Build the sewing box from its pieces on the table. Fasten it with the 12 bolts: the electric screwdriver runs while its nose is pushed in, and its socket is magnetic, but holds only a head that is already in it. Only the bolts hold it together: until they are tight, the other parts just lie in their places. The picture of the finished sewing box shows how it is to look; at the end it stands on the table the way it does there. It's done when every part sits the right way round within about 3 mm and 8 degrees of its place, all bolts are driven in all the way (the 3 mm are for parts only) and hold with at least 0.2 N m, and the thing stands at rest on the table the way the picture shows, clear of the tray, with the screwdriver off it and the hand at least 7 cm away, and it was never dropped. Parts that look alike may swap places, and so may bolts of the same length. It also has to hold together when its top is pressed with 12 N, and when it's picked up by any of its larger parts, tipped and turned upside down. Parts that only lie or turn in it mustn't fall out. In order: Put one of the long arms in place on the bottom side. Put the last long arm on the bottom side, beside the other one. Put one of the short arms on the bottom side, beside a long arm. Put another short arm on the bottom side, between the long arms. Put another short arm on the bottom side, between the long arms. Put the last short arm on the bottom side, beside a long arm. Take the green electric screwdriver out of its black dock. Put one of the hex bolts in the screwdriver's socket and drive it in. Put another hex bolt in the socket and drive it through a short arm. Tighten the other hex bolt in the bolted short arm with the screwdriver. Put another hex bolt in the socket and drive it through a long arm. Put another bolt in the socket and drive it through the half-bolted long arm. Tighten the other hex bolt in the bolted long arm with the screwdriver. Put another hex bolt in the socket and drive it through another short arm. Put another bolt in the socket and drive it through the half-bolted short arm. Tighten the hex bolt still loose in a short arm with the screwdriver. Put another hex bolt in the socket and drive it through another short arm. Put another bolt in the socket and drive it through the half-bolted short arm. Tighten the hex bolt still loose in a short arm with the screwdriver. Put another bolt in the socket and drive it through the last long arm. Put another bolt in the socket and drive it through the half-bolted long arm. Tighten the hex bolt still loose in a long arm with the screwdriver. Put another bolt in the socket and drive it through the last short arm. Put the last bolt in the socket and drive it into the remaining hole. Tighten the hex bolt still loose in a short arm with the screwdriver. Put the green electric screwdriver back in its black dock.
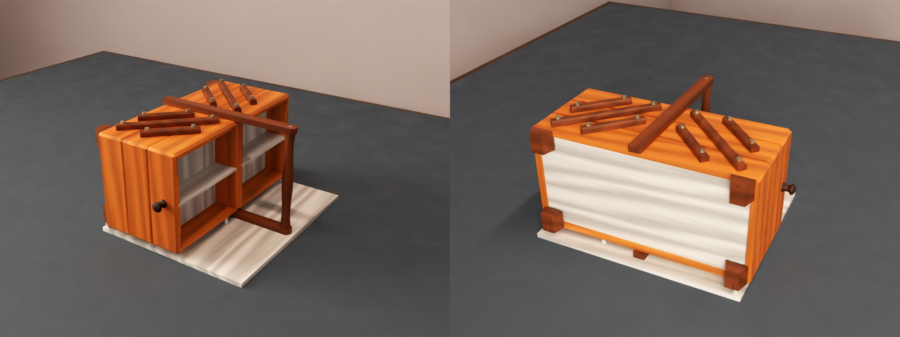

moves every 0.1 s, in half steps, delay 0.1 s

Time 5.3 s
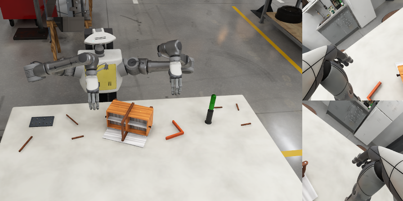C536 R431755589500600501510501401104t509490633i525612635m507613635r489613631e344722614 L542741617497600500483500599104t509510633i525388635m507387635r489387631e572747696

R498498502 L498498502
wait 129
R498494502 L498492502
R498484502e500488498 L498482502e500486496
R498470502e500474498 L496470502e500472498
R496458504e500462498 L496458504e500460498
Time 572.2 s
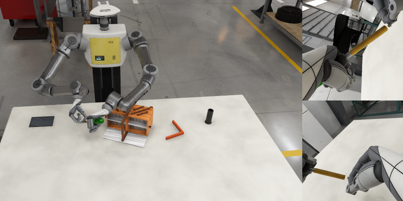C536 R414793585567553448428530438000t519545622i520556624m507547575r489545566e326786670 L434784553495574433586538535000t522436615i522459573m506461573r490464567e509747664

hold
Lm499491489
hold
Lr498490492
hold
Lm500491489
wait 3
Lr499490491
hold
Lr500490491
hold
Li500492487
hold
hold
R498500506
R491502507500500502500
R469508516502502502500 Lm501491489
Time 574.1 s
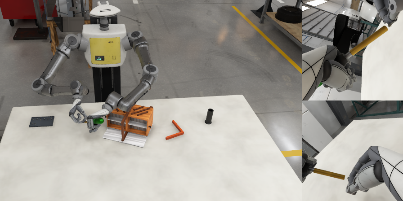C536 R413794586567553448427530438000t519545622i520556624m507547575r489545566e325786671 L434784553495574433586538535000t522436615i521459573m506461573r490464567e509747664

R444518528502504504500
R430526535504504504500e443502544
R423528537506504506500 Lm500491489r499489492
R421528539507506509500
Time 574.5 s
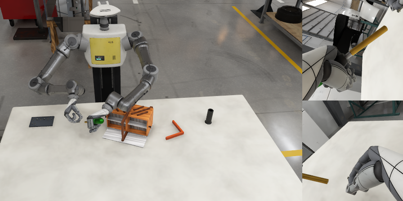C536 R400798591564556447425529441000t519545622i520556624m507547575r489545566e314787680 L434784553495574433586538535000t522436615i521459573m506461573r490464567e510747664

R421528537509510509500e445486542
R419528537511512511500
R421528537513512513500
R423528537515512515500
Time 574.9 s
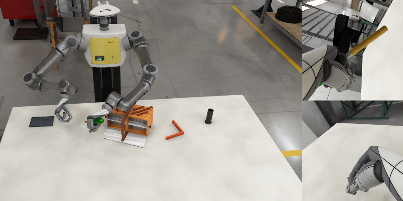C536 R381806599556564447419528448000t519545622i520556624m507547575r489545566e302784690 L434784553495574433586538535000t522436615i521459573m506461573r490464567e509748664

R424530535517514515500e466476526 Li501492488
R424528535519518517500
R424526535521518517500
R422526535523520518500e479476511
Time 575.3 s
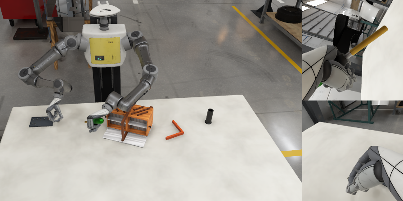C536 R363813607542576451411524461000t519545622i520556624m507547575r489545566e295779696 L434784553495574433586538535000t522436615i522459573m506461573r490464567e509748664

R420528535527522518500
R418528535529524518500
R420526535531524518500
R424530531533524518500e497484492
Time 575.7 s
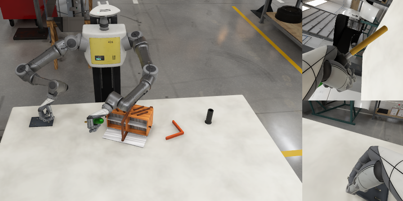C536 R341821617522591464403517483000t519545622i520556624m507547575r489545566e291774699 L434784553495574433586538535000t522436615i522459573m506461573r490464567e509748664

R432534528533524516500 Lr498490491
R453532519525518512500 Lm499491489
R475528510516510507500
R490518505
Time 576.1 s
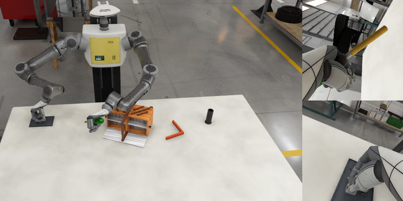C536 R330828622511597478401511498000t519545622i520556624m507547575r489545566e291774698 L434784553495574433586538535000t522436615i522459573m506461573r489464567e510748664

R498508502
Lm500491489
hold
Lr500490492
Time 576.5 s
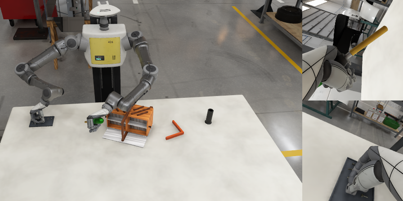C536 R329830623510597479400510499000t519545622i520556624m507547575r489545566e291774698 L434784553495574433586538535000t522436615i522459573m506461573r489464567e510748664

hold
hold
Rt500501499i500499500
Rt500500501i500499500
Rt500499500i500501500
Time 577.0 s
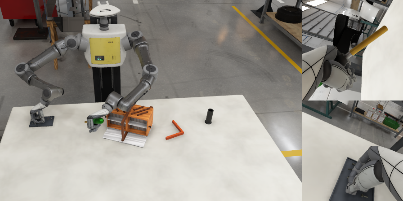C536 R329830623510597479400510499000t519545622i520556624m507547575r489545566e291774698 L434784553495574433586538535000t522436615i522459573m506461573r490464567e509748664

hold
Rt500499500i500502500
R502498502t500498500i500502500 Lm501491489
Rt499496500i499504500
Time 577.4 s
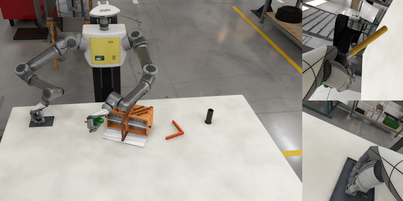C536 R329830623510597479400510499000t518544623i520557624m507547575r489545566e291774698 L434784553495574433586538535000t522436615i522459573m506461573r490464567e510748664

hold
Lm500491489
Ri500501500
hold
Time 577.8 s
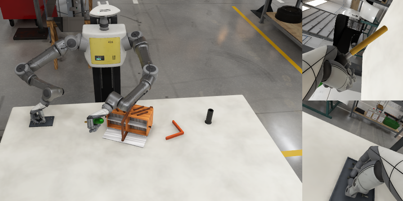C536 R329830623510597479400510499000t518540623i519561623m507547575r489545566e291774698 L434784553495574433586538535000t522436615i522459573m506461573r490464567e510748664

hold
hold
hold
Lr499490491
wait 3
Rm500500502r500500502
R502496502r500499503 Lm499491489
R504492502m500500502
R504486504m499500502r500499502 Lr498489492
R505482510t500498500i500502501m499500502r500500502
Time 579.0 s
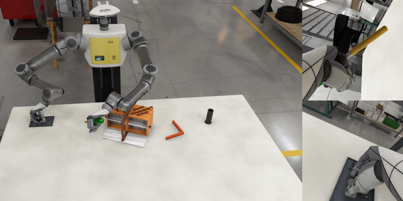C536 R329829623510597479400510499000t518540623i519561623m507547577r489544569e291774698 L434784553495574433586538535000t522436615i522459573m506461573r490464567e510748664

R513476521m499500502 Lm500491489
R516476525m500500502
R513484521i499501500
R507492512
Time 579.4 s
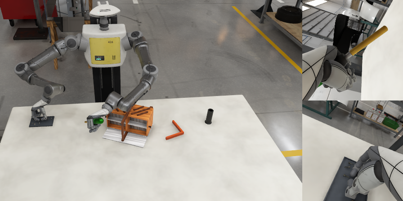C536 R332825627510597479400510499001t518538623i519563624m507547579r489544571e290774699 L434784553495574433586538535000t522436615i522459573m506461573r489464567e510748664

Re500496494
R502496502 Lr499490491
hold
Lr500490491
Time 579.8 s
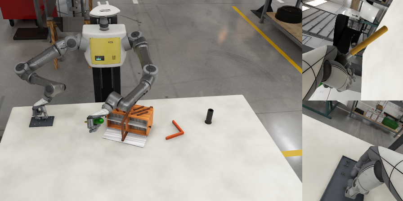C536 R332824627510597479400510499001t518538623i519564624m507547580r489544571e290773698 L434784553495574433586538535000t522436615i522459573m506461573r489464567e510748664

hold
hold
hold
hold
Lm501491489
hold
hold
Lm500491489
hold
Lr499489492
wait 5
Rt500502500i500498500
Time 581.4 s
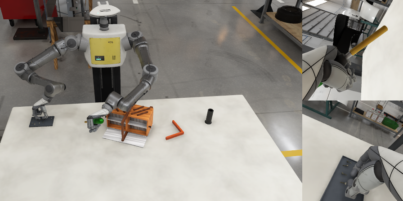C536 R332824627510597479400510499001t518538623i519563624m507547580r489544571e290773698 L434784553495574433586538535000t522436615i522459573m506461573r490464567e510748664

R500500500500498500500t500503499i500497499
R496504494500492500500m500500498r500500498 Lm499491489
R491508485500486500500t500501500i500499500m500500501r500500501
R489510479500480500500 Lr498490491
R491514483500482500500
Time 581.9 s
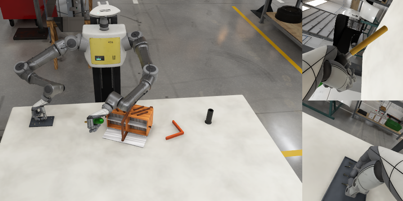C536 R330826624512597481401510489000t518540622i519562624m507546580r489544571e289771699 L434784553495574433586538535000t522436615i522459573m506461573r490464567e510748664

R495514492498490500500 Lm500491489
R498508498498496500500
R500504502
hold
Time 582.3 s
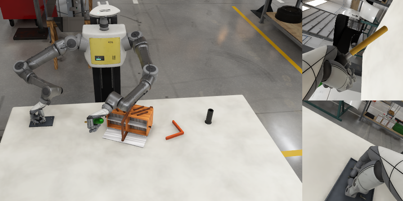C536 R329829622513597481402510484000t518540622i519562624m507546580r489544572e288771700 L434784553495574433586538535000t522436615i522459573m506461573r489464567e510748664

hold
Lr499489492
hold
hold
R500498502 Lr500490491
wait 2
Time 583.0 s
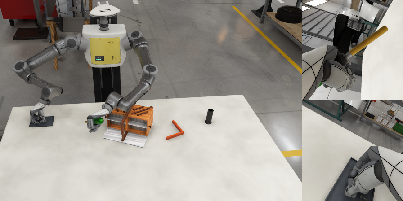C536 R329829622513597481402510484000t518540622i519562624m507546580r489544572e288771700 L434784553495574433586538535000t522436615i522459573m506461573r490464567e510748664

hold
Lm501491489
Ri500499500
Rt501504500i501495500
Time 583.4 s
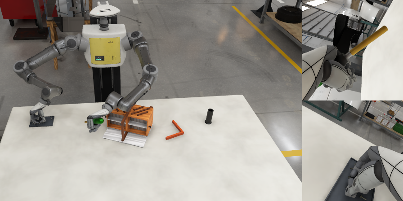C536 R329829622513597481402510484000t518540622i519562624m507546580r489544572e288771700 L434784553495574433586538535000t522436615i522459573m506461573r490464567e510748664

Rt501505500i501494499 Lm500491489
Rt501505500i501494499
Rt500503499i500497498m500501499r500500499 Li500492488
Rt501505498i501495497m500500497r500500497 Lr499489492
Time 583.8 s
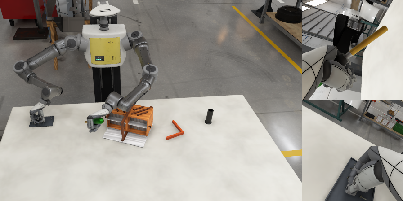C536 R329829622513597481402510484000t519544623i520557624m507547580r489544572e288771700 L434784553495574433586538535000t522436615i522459573m506461573r490464567e510748664

Rm500500496
Ri501495498r500500497
Rm500500497r500500497
Rm500500497r500500497
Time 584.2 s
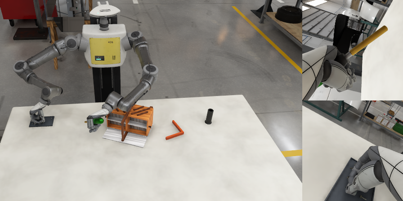C536 R329829622513597481402510484000t519544622i520557624m507547576r489544567e288771700 L434784553495574433586538535000t522436615i521459573m506460573r490464567e510748664

Rt500504499m500500497r500500497
Ri500496498m500500497r500501498 Lr498490491
Rt500503499 Lm499491489
Rm500501500
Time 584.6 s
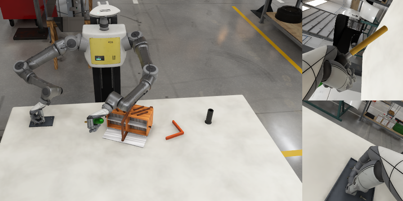C536 R329829622513597481402510484000t519544622i519557624m507547572r489545565e288771700 L434784553495574433586538535000t522436615i521459573m506461573r489464567e510748664

hold
Ri500497499r500500501 Lm500491489
Rm500500501
hold
